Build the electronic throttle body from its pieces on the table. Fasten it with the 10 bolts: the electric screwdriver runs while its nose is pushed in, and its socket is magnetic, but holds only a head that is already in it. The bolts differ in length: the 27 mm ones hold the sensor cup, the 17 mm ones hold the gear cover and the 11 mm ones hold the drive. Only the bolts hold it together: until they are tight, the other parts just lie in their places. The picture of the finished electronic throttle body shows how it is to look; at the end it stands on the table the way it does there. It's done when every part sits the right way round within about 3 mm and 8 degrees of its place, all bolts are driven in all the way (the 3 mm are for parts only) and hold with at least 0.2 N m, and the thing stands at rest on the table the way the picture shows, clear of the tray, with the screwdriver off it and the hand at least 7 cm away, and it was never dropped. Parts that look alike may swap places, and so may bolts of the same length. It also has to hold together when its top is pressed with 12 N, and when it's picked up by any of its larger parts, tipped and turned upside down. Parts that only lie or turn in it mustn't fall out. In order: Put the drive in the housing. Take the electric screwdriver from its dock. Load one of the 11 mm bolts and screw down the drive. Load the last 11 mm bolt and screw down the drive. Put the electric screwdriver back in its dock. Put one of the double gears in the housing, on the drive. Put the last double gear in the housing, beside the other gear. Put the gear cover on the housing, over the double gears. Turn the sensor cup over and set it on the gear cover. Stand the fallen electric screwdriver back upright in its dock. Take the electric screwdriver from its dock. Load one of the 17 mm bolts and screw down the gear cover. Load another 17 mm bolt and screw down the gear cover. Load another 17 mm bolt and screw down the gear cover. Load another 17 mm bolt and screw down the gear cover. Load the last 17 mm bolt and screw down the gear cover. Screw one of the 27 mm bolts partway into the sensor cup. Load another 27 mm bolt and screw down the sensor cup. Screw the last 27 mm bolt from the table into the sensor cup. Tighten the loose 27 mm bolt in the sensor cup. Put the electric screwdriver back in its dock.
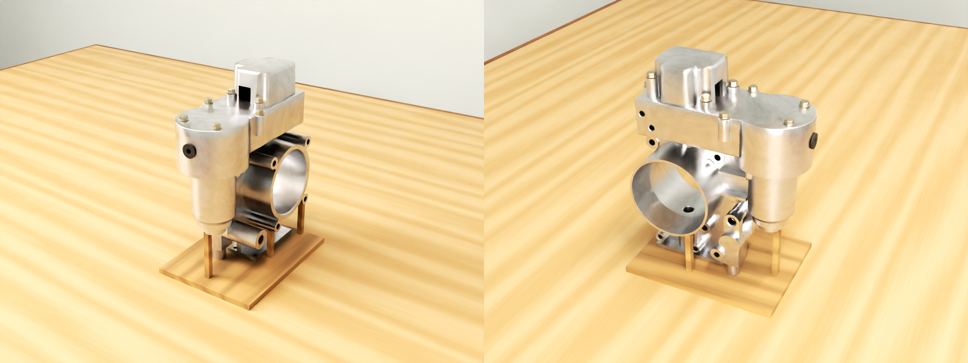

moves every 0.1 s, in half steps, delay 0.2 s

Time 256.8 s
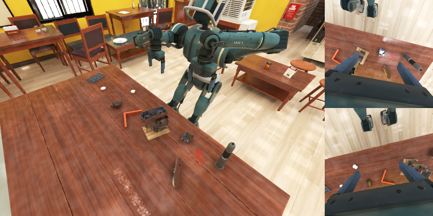C544 R490622465500600500567500426110e458598526 L545606397500600500567500426110e619557409

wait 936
R500490500 L500490500
R500476500e500474500 L500476500e500476500
R500460500e500458500 L500460500e500456500
R500454500e498452501 L500454500e501448498
R500460500 L500460500e501456498
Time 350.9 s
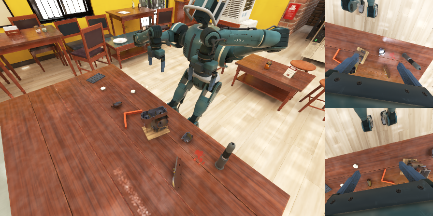C544 R490618465500600500567500426110e458596525 L545602397500600500567500426110e619556409

R500472500 L500472500
hold
hold
hold
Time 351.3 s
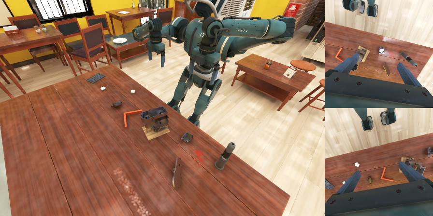C544 R490611465500600500567500426110e458587526 L545595397500600500567500426110e619547409

R500498500
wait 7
R499500498
R498500494496504499500
R497502489491506498500
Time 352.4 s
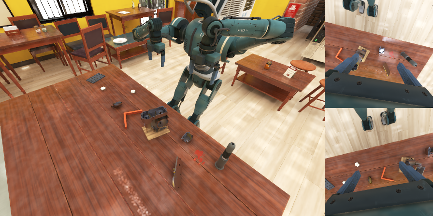C544 R490611465500600500567500426110e458587525 L545595397500600500567500426110e619547410

R495502483487510500500e495496512
R491500478483514499500
R490498472480516497500e493492517
R485496465476518497500e491490519
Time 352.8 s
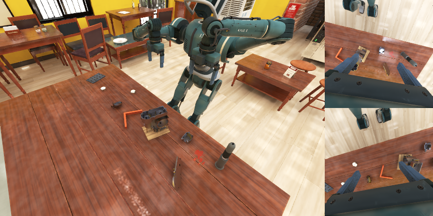C544 R489611462500600493563495422110e457587527 L545595397500600500567500426110e619547410

R484496461472520498500e490492524 Le500498500
R481494458468520497500e492496528
R476486453463522496500e490494530 Le499508502
R471474450459522496500e489490533
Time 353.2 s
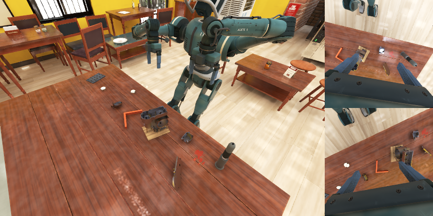C544 R486611455500597475551479417110e456586531 L545595397500600500567500426110e619546409

R471470450457522494500e488490537
R467468451454520493500e489494541
R465458452452518492500e490492543
R467446458449516490500e492492544 Le500504500
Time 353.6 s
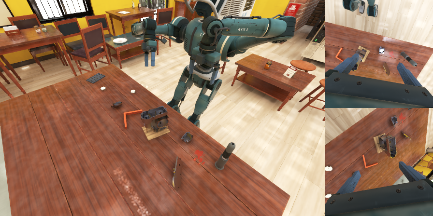C544 R480605444497585447536452420110e454584537 L545595397500600500567500426110e619546409

R469438465447514491500e493492548
R471432471445510489500e494494550
R475422480445504489500e495492552
R483418491445498489500e496492551
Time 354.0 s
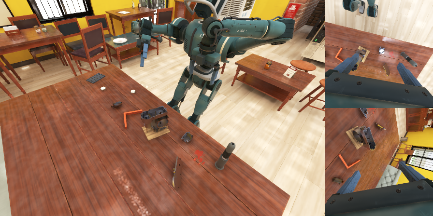C544 R472594435494560420524423441110e452582546 L545595397500600500567500426110e619548410

R490418501445494491500e499494552
R501418504448486501500e501492544
R518422490449476532500e501486518
R541438471452468571500e502478487
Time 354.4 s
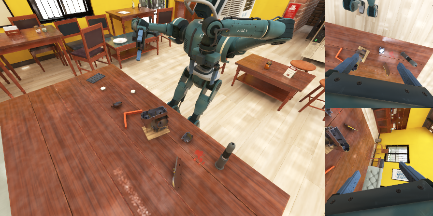C544 R469577434499524403519405476110e451580557 L545595397500600500567500426110e619548410

R565460460458464598500
R583484463464462609500
R594506474467458612500
R598530485471452611500e514456456
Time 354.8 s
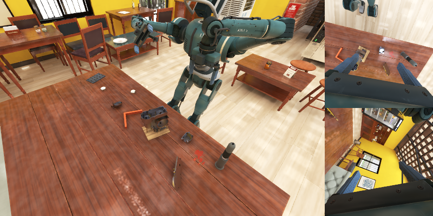C544 R479565428520496402568428516110e452576556 L545595397500600500567500426110e619547410

R591556498474450610500
R578582510482448608500
R558598520487444604500
R534608530492444600500
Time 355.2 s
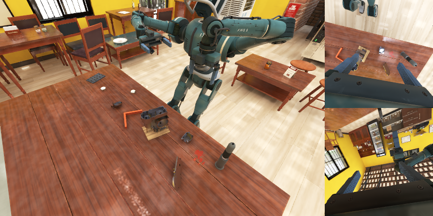C544 R499573425553508416584504553110e455567547 L545595397500600500567500426110e619547409

R508614539499444594500
R483612547505446588500
R459602550513448584500
R441590553517452576500
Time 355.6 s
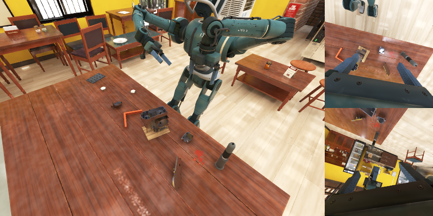C544 R505597432563549440533553578110e459558540 L545595397500600500567500426110e619547409

R428574553519456570500
R422556553521460563500
R419540551523466558500
R420526547523472549500
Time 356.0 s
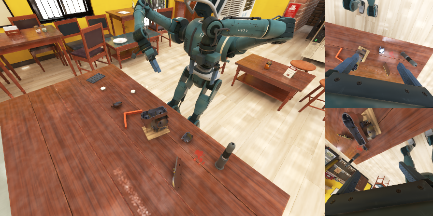C544 R491615444542585468475545586110e465551535 L545595397500600500567500426110e619547409

R427514543523476541500
R436504536520480534500
R448500530517486528500
R459498523513490523500
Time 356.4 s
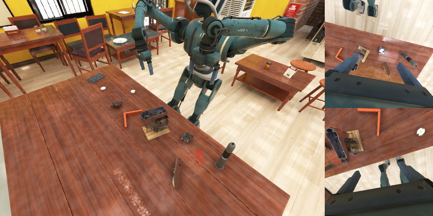C544 R475620454514598490446516582110e470545532 L545595397500600500567500426110e619547409

R472496517511492516500
R484498509
hold
hold
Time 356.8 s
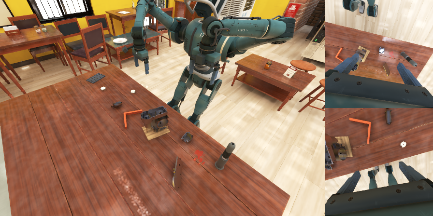C544 R467619459500600500439500579110e472543531 L545595397500600500567500426110e619547409

hold
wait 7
L503498497
L507498494498498501500
L510498491496498501500
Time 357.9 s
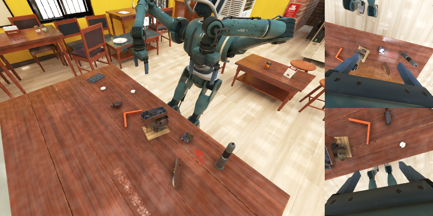C544 R466619459500600500439501579110e472543531 L545595397500600500567500426110e619547409

L513496488494498500500
L518494482492498500500e517496509
L523494479490496501500
L527492477490496501500
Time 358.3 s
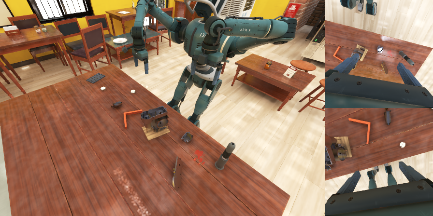C544 R466619459500600500439501579110e472543531 L548594395500600496568498427110e621547410

L530492474490494501500e528498510
L533492471488494502500
L537492470486494502500e535500513
R500500500501500502500 L541492469486494502500
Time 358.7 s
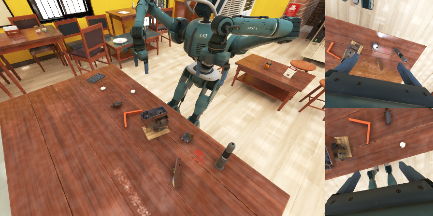C544 R466619459500600500439501579110e472543531 L554593389499599489571493430110e626547412

L545492468484494503500e539506513
L547494469484494503500
L547496469484494503500e542512515
L547498469484494501500
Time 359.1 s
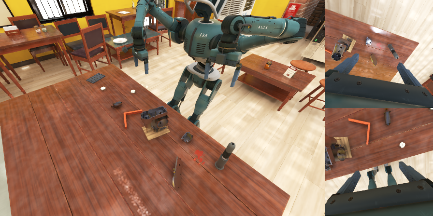C544 R466619459500600500439500579110e472543530 L563591382497597478574487434110e635548414

L547498469484494503500e540520515
L546500472484496503500e542524515
L543504475482496503500e541528513
L539506476482498503500e539534511
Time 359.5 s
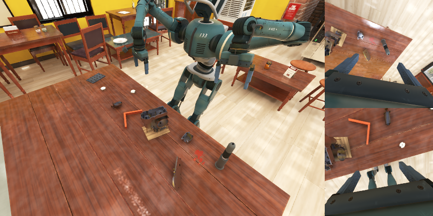C544 R466620459500600500439500579110e472543530 L573591376496594466577481439110e644552417

L533508478485500505500e536538510
L525508480485502505500e533540507
L518508482483504505500e528544504
L509508483481506506500
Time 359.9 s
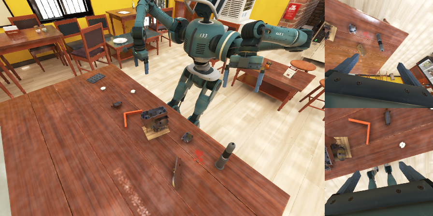C544 R466619459500600500439500579110e473543530 L581592371493589455578477442110e653560419

L499506484479508506500e518548499
L487500485477512507500
L476494488475516507500e508544493
L466488491473520506500e500548487
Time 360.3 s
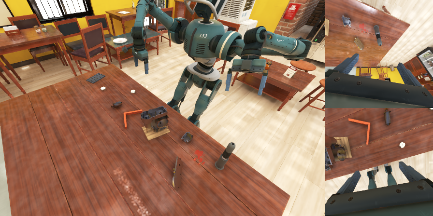C544 R466619459500600500439500579110e473543531 L582593367486581443576472442110e658570419

L457480494471524507500e495548485
L448472499466526506500e490544482
L436460502462528507500
L426450505457532504500
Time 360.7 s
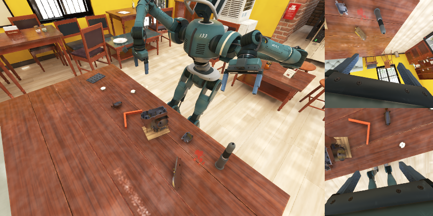C544 R466619459500600500439500579110e473543530 L574590366472567431568463437110e658580417

L416434504448538501500e472528475
L403414504432546497500e470520476
Re498504501 L392396509416554490500e468512476
L389390519403554481500e466506477
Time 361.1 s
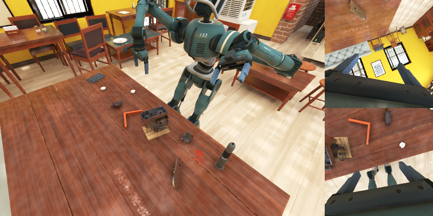C544 R466619458500600500439500579110e472542530 L557577366452539422553441438110e653587412

L382372531379556473500e463498475
Re501500502 L393388547379548471500e467490481
L415428557387536471500
L424440568385530472500e475494487
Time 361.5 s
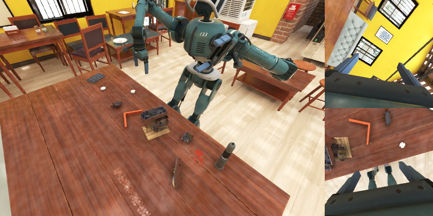C544 R466619459500600500439500579110e472542530 L535555371426494433524405482110e645589406

Re501498502 L427462578383526472500
L433486585383524472500e478484490
Re502506501 L437510590383524472500
L446526593384524474500
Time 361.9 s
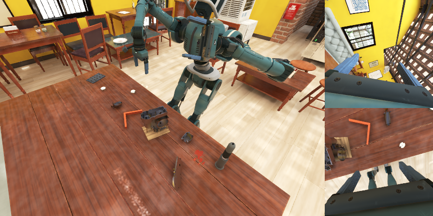C544 R467620459500600500439500579110e472542530 L518545387410469469508419559110e639588403

L455552588384524476500
L465564579387526477500
L475586570389528479500
L484600559393532478500
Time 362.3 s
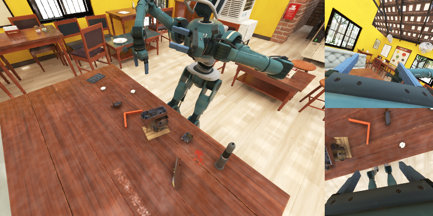C544 R466619459500600500439500579110e472543530 L507552406403478511514491599110e634584401

L494610543398534478500e480476496
L507612529403536477500
L519612513408538477500e484472501
L530610495415538475500
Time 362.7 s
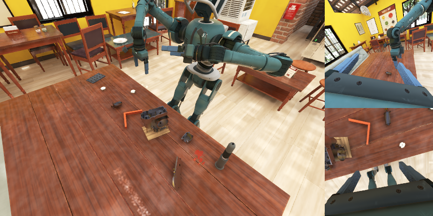C544 R466619459500600500439500579110e472543530 L505574418409514538539558572110e629579400

L540604482421540473500e488472502
L548596471429540471500
L553588461435540469500e489470503
L558578456440538468500
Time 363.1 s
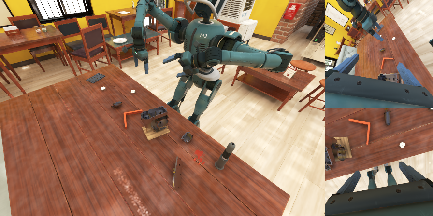C544 R466619459500600500439500579110e472543531 L512597416427555541564576512110e626574400

L562562448447536468500e491474505
L564552448455534468500
L564540448461530468500e493476504
L562532448466528469500
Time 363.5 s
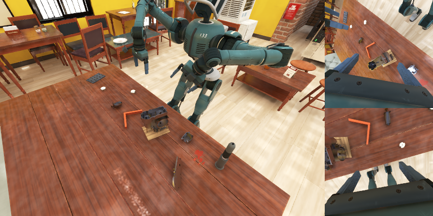C544 R466619459500600500439500579110e472543531 L525612406454584528576554464110e624569401

L558522451471526471500e493478506
L554516457475522472500
L549508460480518475500
L544504466483514478500e497486503
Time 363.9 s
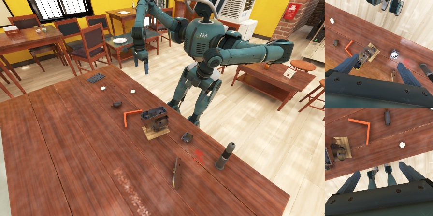C544 R466619459500600500439500579110e472543530 L538618395478597513574525438110e623565402

L538502472486512481500
L531500478489510484500
L524500482494508487500
L515500487495504491500
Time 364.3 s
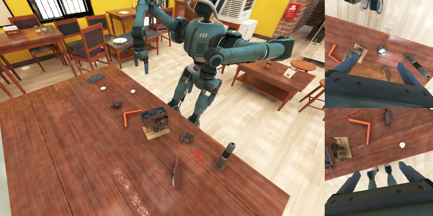C544 R466619459500600500439500579110e472542530 L547619388494600503570506428110e623562402

L507500494496502495500
hold
hold
L500500500
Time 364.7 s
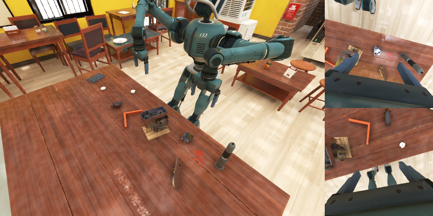C544 R466619459500600500439500579110e472543530 L549619385500600500567500426110e623561402

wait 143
R501508498
R503518497500500500495e491516497
R504536493e484528494
R507550489498500501476e478538490
R510566484e474552483
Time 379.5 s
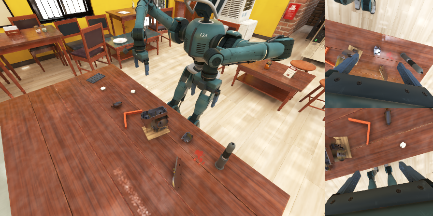C544 R467622458500600500439500579106e471544530 L550619386500600500567500426110e623562403

R511580482499500502470 Le499494502
R511590480e488550468
R513596481499500502478e485562469
R511596480
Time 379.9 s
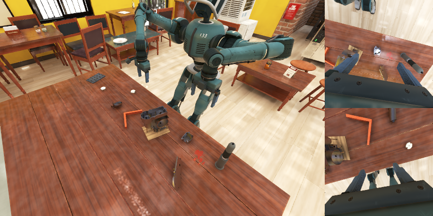C544 R469637455499600499439500579074e467554526 L549619386500600500567500426110e622561403

R510594476496500501500
R510590476497500503500
R510588478e500568471
R507576483
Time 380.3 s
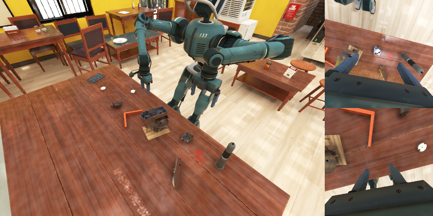C544 R471658450498600498439500579056e465566518 L549619386500600500567500426110e622561403

R507562488498500501500
R505540490
R505526494
R501512498
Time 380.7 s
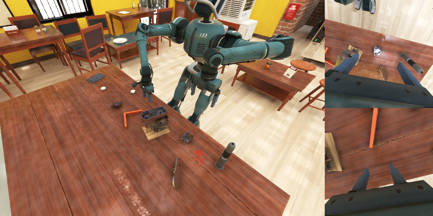C544 R473673447497600497439500579056e466579513 L549619386500600500567500426110e622561403

R500504500
hold
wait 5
B503497500
B508492500
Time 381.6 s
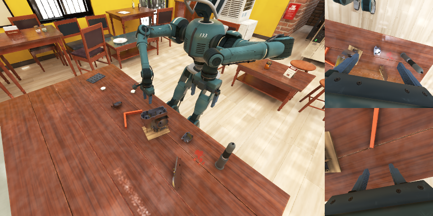C544 R473675446497600497438500579056e467581511 L549619386500600500567500426110e622561403

B514485500
B519479500
B524474500
B528471500
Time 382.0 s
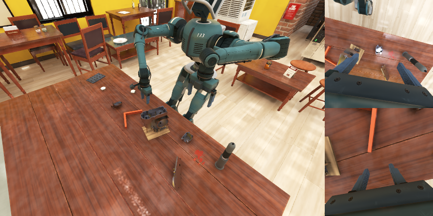C544 R468675446496600497439500579056e462581512 L544619386500600500567500426110e618561403

B531467500
B533465500
B534464501
B533465501
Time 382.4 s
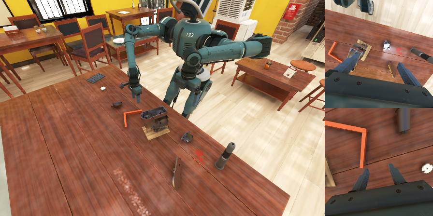C544 R450675448497600497439500579056e445581513 L526619387500600500567500426110e601561405

B532467500
B529470500
B525474500
B521478500
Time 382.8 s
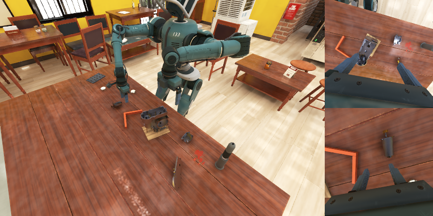C544 R429675449497600497438500579056e425581515 L505619389500600500568500426110e581561406

B516483500
B510489500
hold
hold
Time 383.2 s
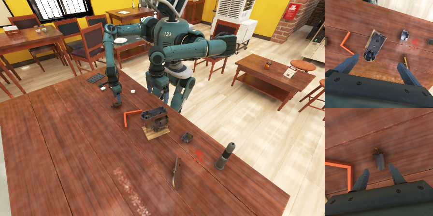C544 R417675450497600497438501579056e411581515 L493619390500600500568500426110e567561407

hold
hold
hold
hold
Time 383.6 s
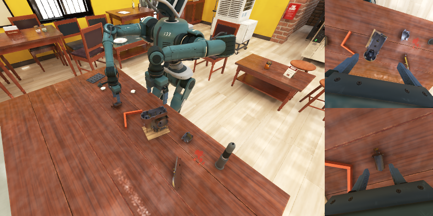C544 R417675450497600497438500579056e410581516 L493619390500600500568500426110e566561407

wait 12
R500502500
hold
R498504501
R498506501
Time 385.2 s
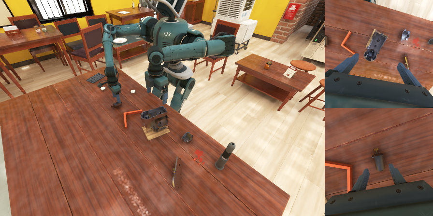C544 R417675450497600497438500579056e410581516 L493619390500600500568500426110e566561407

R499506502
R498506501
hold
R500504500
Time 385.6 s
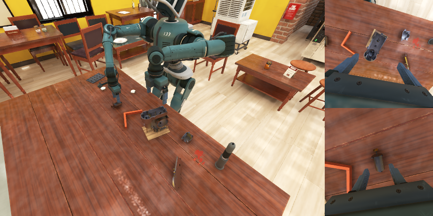C544 R416676450497600497438500579056e410582516 L493619390500600500568500426110e566561407

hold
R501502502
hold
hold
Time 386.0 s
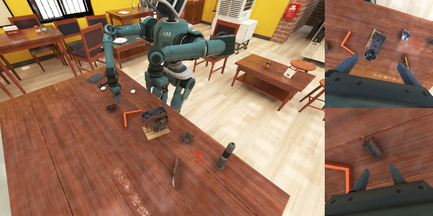C544 R416677450497600497438500579056e410582515 L493619390500600500568500426110e566561407

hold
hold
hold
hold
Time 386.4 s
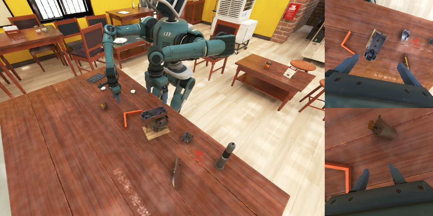C544 R416677451497600497438500579056e410582516 L493619390500600500568500426110e566561407

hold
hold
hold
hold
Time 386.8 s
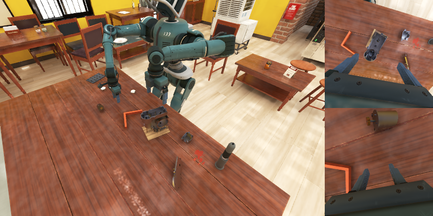C544 R416677451497600497438500579056e410582516 L493619390500600500568500426110e566561407

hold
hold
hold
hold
